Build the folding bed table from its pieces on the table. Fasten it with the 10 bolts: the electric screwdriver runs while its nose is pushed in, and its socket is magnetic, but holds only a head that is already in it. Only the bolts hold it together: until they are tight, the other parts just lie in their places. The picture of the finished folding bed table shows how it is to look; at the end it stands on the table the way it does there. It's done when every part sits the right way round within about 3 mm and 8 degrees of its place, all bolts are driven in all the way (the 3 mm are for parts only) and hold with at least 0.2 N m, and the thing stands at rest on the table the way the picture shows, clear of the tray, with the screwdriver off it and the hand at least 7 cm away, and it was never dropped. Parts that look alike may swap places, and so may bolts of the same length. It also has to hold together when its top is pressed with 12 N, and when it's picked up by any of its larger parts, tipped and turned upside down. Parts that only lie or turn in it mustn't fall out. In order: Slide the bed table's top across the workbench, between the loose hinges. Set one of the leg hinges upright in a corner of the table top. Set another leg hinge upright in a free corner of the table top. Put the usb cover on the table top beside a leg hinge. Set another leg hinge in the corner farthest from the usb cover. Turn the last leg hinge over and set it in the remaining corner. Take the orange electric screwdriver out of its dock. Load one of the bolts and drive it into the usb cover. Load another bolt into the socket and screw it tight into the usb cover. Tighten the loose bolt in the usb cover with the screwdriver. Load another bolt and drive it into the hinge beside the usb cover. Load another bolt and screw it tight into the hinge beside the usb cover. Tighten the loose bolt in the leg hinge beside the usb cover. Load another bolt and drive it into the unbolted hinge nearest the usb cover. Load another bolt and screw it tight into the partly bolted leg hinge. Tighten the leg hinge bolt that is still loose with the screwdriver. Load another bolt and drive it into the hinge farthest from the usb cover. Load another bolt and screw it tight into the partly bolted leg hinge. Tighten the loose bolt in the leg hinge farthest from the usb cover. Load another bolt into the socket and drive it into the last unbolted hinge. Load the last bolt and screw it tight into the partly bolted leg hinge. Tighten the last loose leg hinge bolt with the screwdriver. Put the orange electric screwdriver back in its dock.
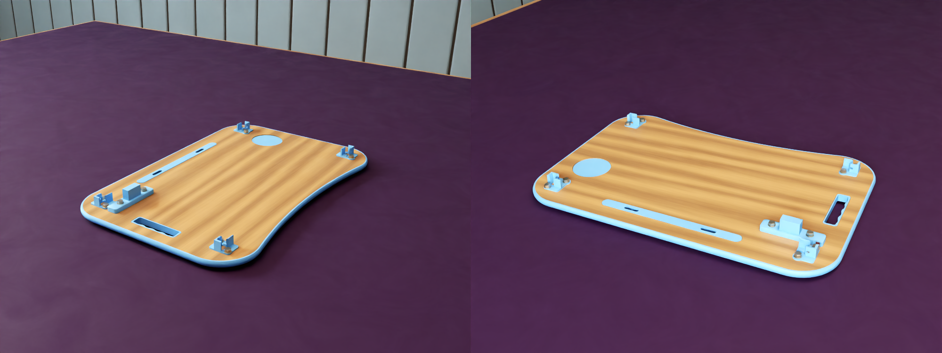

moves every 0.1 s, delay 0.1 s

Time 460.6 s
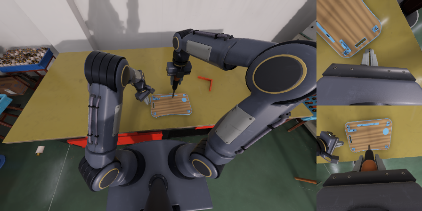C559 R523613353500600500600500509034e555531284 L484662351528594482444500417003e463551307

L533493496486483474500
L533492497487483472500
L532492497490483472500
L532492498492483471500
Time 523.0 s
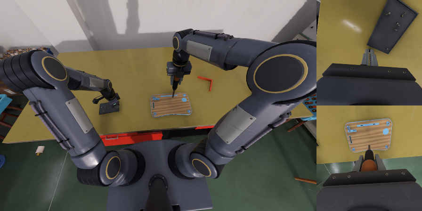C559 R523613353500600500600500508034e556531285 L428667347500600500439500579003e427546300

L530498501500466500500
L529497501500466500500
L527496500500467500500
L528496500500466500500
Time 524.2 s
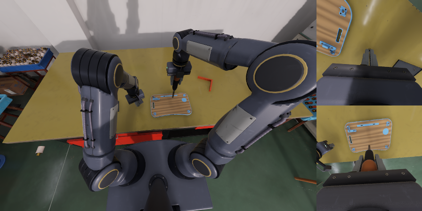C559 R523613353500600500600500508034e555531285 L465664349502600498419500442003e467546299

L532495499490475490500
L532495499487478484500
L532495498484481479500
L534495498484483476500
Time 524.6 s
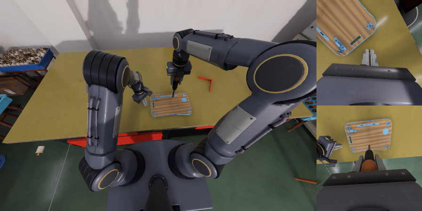C559 R523613353499600500600501508034e555531285 L480662348526595482444500417003e464549305

L535495498486484474500
L534494499488484473500
L534492500489483472500
L533491502491483472500
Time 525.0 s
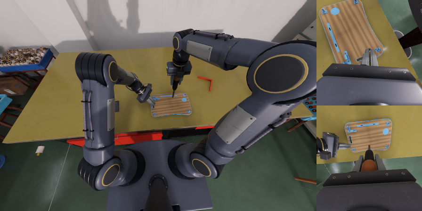C559 R523613353500600500600500508034e556531285 L495660348565572477466500406003e452556314

L533490503493483471500e472520517
L532491503495483471500
L532492504497483471500
L530492504499484473500
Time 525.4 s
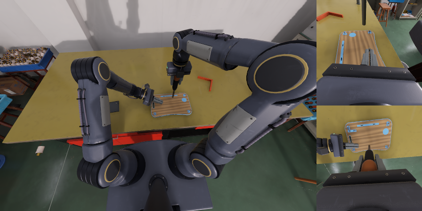C559 R523613353500600500600500508034e556531285 L510657350593536492492500400003e440566321

L528492504500487477500
L525494503501490483500
L520496501501493489500e501517508
L516497500501496494500
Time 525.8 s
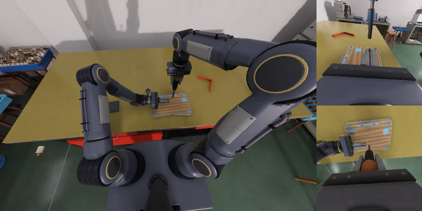C559 R523613353500600500600500508034e556531284 L521654352599510508508500400003e436577327

L511498500
L506499500
hold
hold
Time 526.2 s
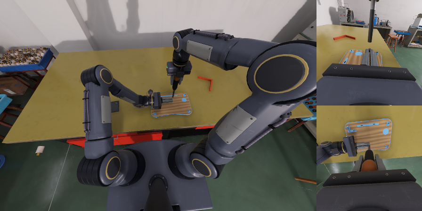C559 R523613353500600500600500508034e556531284 L524654352599509509509500400003e438578327

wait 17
R500500498
R500503498
R500506498
R500508498
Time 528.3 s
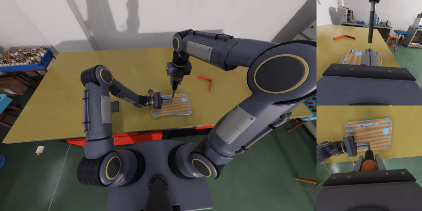C559 R523614352500600500600500508034e556531285 L524654352599509509509500400003e438578327

R500508498
R500506498e495499502 L500498499
R499504499
R499504499
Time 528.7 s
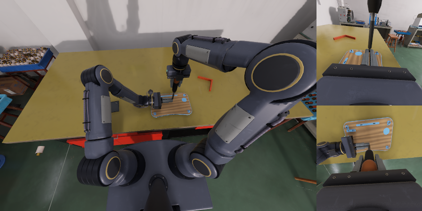C559 R523618352499600500600501508034e554531285 L524654352599509509509500400003e438578327

R500505499
R500504499
R500504499 L500497499
hold
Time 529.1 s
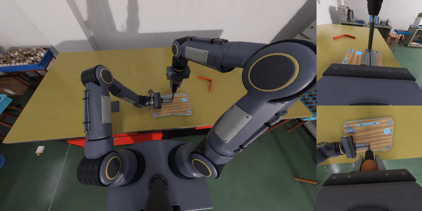C559 R523619352500600500600500508034e554532286 L524654352599509509509500400003e438578327

R500499499
R500496498
R499496498
R499496499
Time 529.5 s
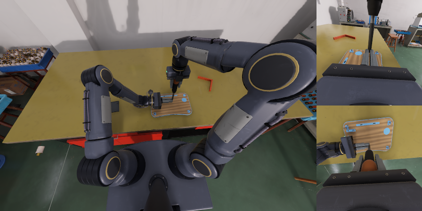C559 R523619352500600500600500508034e554531285 L524654352599509509509500400002e438578327

hold
hold
hold
hold
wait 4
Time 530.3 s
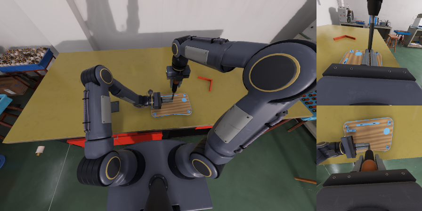C559 R523618352500600500600500508034e554531285 L524654352599508509509500400002e438578327

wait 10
R500499498
R500500498 L500500499500500500514
L500500499500500500507
L500499499
hold
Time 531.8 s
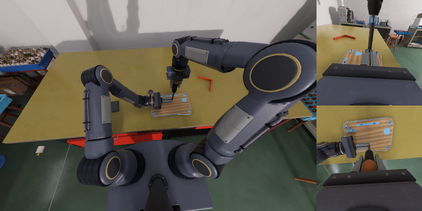C559 R523619352500600500600500508034e554531285 L524654352599509509509500400003e438579327

hold
hold
R500496499
R500493500
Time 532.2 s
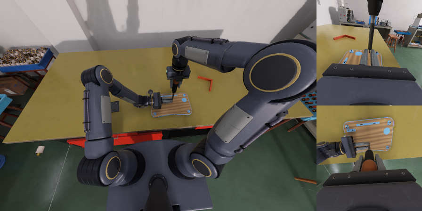C559 R523619352500600500600500508034e554531285 L524654352599509509509500400009e438578327

R500490500
R500489499
R499490498 L497500499500500501497
R497493497 L492501499500501502500
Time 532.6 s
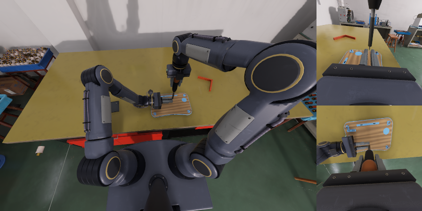C559 R523615352500600500600500508034e555531284 L524654352599509509509500400009e438578327

R491498495 L486504499500502506500
R482504491 L479509500499504511509
R473512486 L474514501499508517500
R464519482501500500500 L469519501500511524500
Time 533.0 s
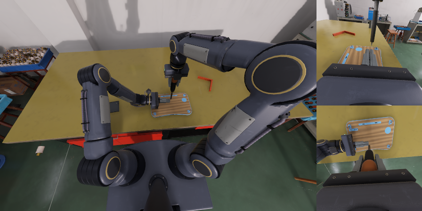C559 R518616350500600500600500508034e552531284 L516657352598521503504500400001e438573325

R460524479 L468521502501511527500
R461525478 L471522502502510525497
R466523481501500501500 L477522502503509520500
R473520486 L484520502502506514500
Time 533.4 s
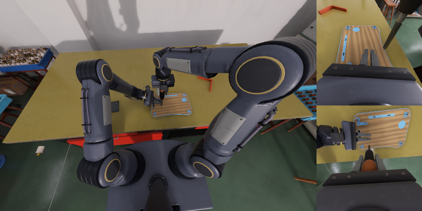C559 R501627341500600501600500508034e544532287 L503667353583555490487500401008e446566322

R483516491 L491517501501503509500
R492511495 L496514500
R497505497 L500510499
L501506499
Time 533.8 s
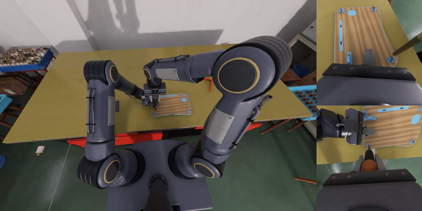C559 R494634338499600502600501508034e539533288 L500674354576564487483500401000e449569323

L500504499
L500503499
hold
hold
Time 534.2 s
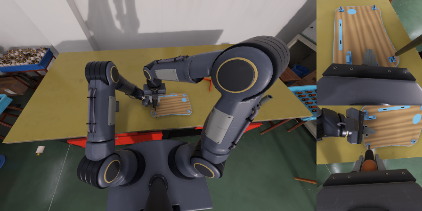C559 R494634338499600502600501508034e539533289 L500675354576564487483500401000e448569324

hold
hold
hold
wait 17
R501502500
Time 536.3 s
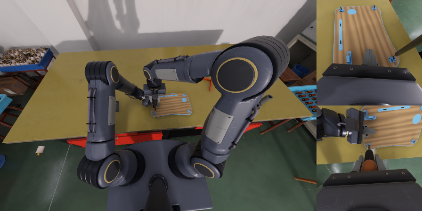C559 R494634338499600502600501508034e539533289 L500675354576564487483500401000e448569324

R501507500
R500510499
R500511499
R500509499
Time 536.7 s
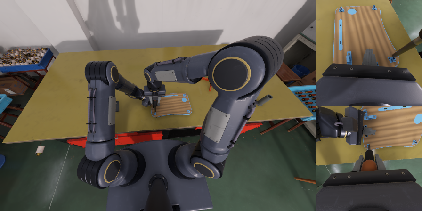C559 R494639338499600502600501508034e538534291 L500675354576564487483500401000e448569323

R500507499
R500504500
R500502500
hold
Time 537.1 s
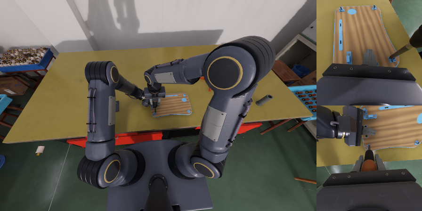C559 R494641338499600502600501508034e536534292 L500675354576564487483500401000e448569323

R500499499
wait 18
R501500499
R501501499
R501502499
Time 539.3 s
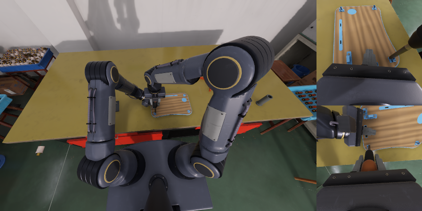C559 R494642338499600502600501508034e536534292 L500675354576564487483500401000e448569323

R501501499
R501501500
hold
hold
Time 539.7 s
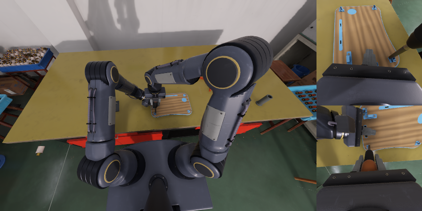C559 R494642339499600501600501508034e536535293 L500675355576564487483500401000e448569324

R500500500
R500500499
hold
R500500498
hold
R501500499
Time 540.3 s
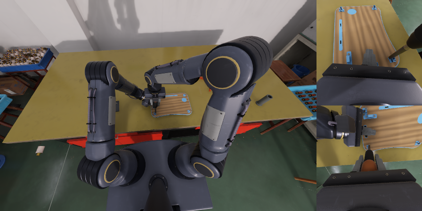C559 R494642338499600502600501508034e536534292 L500675354576564487483500401000e448569324

hold
R501500500
hold
hold
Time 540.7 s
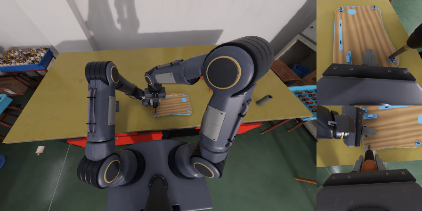C559 R494642339499600501600501508034e536534293 L500675354576564487483500401000e448569324

R500501499
R500503499
R500504499
R500503499
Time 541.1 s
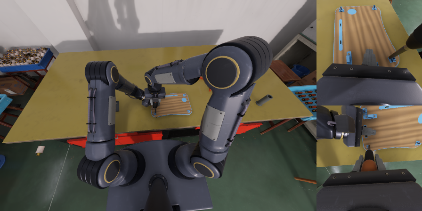C559 R494643339499600502600501508034e536535293 L500675355576564487483500401000e448569324

hold
hold
hold
hold
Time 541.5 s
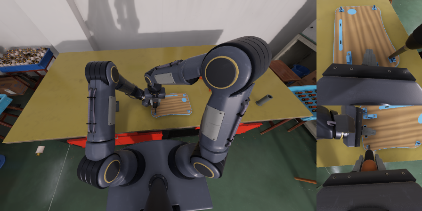C559 R494643339499600502600501508034e536535293 L500675355576564487483500401000e448569324

hold
hold
hold
hold
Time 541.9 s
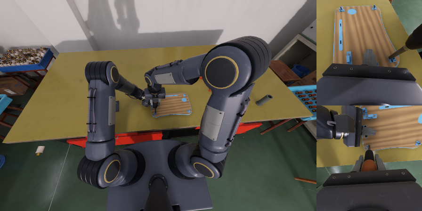C559 R494643339499600502600501508034e536535293 L500675355576564487483500401000e448569324

hold
hold
hold
hold
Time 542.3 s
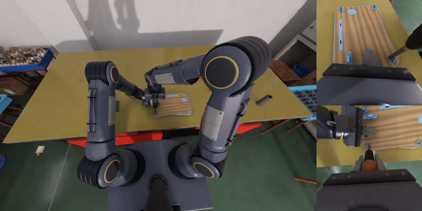C559 R494643339499600502600501508034e536535293 L500675355576564487483500401000e448569324

R500502499
R500503499
hold
hold
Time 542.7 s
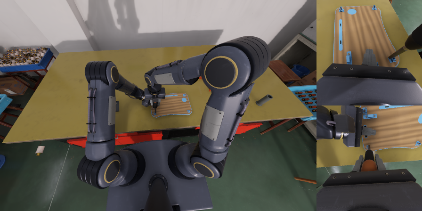C559 R494644339499600502600501508034e536535293 L500675355576564487483500401000e448569324

hold
hold
hold
hold
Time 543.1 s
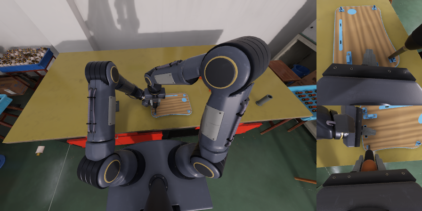C559 R494644339499600502600501508034e536535293 L500675355576564487483500401000e448569324

hold
hold
hold
hold
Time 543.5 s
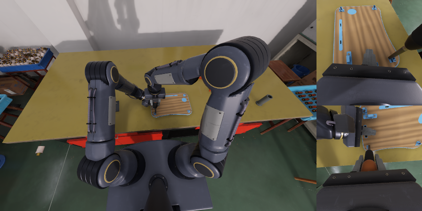C559 R494644339499600502600501508034e536535293 L500675355576564487483500401000e448569324

hold
hold
hold
hold
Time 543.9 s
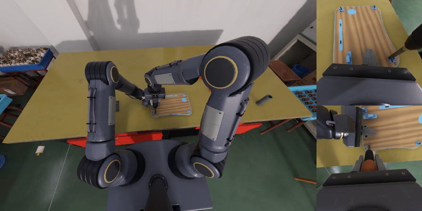C559 R494644339499600502600501508034e536535293 L500675355576564487483500401000e448569324

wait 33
R500500499
R500496499
R500493499
R501489499
R501487499
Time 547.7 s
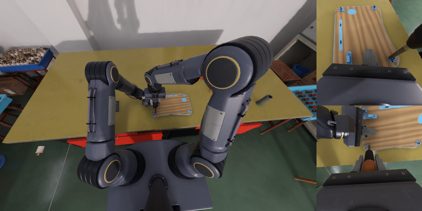C559 R495641338499600501600501508034e537534292 L500675354576564487483500401000e448569323

R500489500
R500490500 L500501498e505501500
R500490500 L500497498500501501506
R505486501 L499491498500502502500
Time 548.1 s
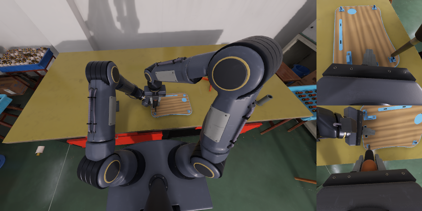C559 R495637338499600502600501508034e539533290 L500674354576564487483500402000e450568323

R511479504 L496484497501503503500
R519475508 L490482496502507507500
R527473512 L484484496503512511500
R535471516499500500500 L477486496505516516500
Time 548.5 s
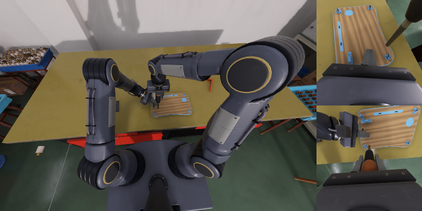C559 R502627342499600502600501508034e546532287 L496667353567572481472501404000e453562318

R540471519 L471490493508520520500
R538474518 L468493494510523521500
R534477516500500499500 L466495496512524521500
R526482512 L464496497514524520500
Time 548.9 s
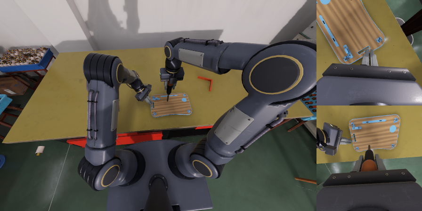C559 R519616350499600501600501508034e554531284 L482664351535591477442501418002e461554310

R517488506 L463497497515524518500e518484480
R509492502 L464498497516525516500
L466499498515526512500
L466499497513528509500
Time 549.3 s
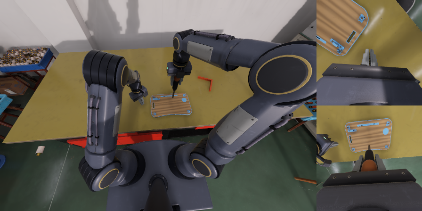C559 R524613352499600501600501508034e556531284 L466663351507599492416501446002e465547302

L468499496509529505500
L470499495505532502500
L471499495502533501500
L470500494501534501500
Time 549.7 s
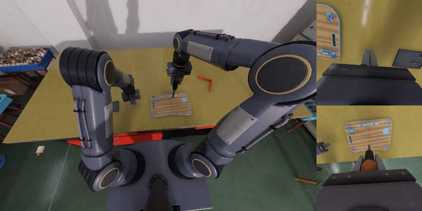C559 R524613352499600501600501508034e556531284 L453663349501600500400501490002e455543300

L470501494500534500500
L470500495500533500500
L469500494500533500500
L469499494500534500500
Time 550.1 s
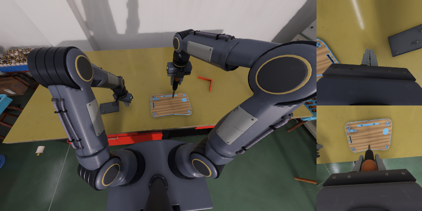C559 R524613352499600501600501508034e556531284 L440663347501600500409501540002e440543299

L471499495500534500500
L471499495500534501500
L470499495500533501500
L470500495500534500500
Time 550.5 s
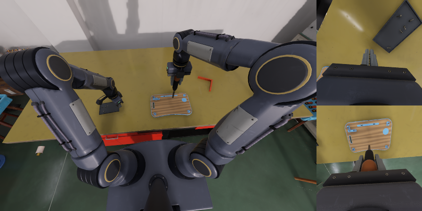C559 R524613352499600501600501508034e556531284 L427663345500600499441501580002e428543296

L470502495500533500500
L471503495500533500500e479505496
L472505495500534500500
L472507495500534500500
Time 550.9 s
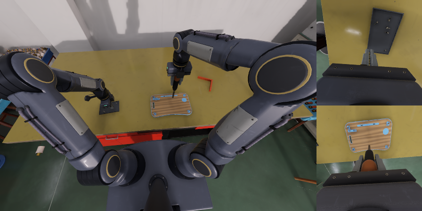C559 R524613352499600501600501508034e556531284 L414665343500600499487501599002e418545294

L472508495501534500500
L476508495501530500500
L478507496500527500500
L482505497500521500500
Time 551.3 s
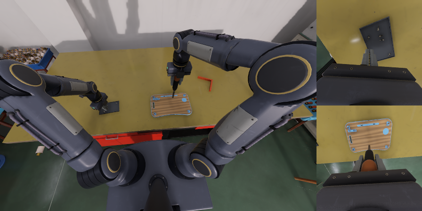C559 R524613352499600501600500508034e556531284 L403668341501600499534500594002e408549292

L488504497500514500500
L494502498500508501500
hold
hold
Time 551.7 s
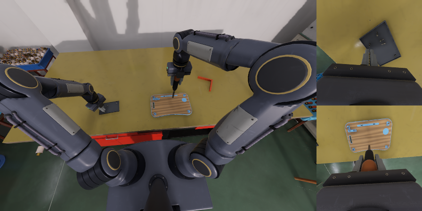C559 R524613352500600501600500508034e556531284 L399670341500600499547501588002e406550292

hold
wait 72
L500501499
L501506498
L502511498
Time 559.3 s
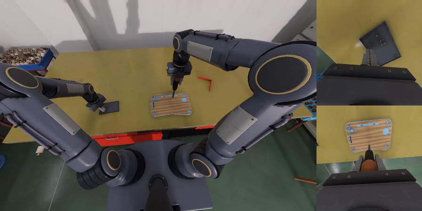C559 R524613352499600501600500508034e556531284 L399671341500600499547501588002e406551293

L502514498
L501514498
L501509498
L499504499
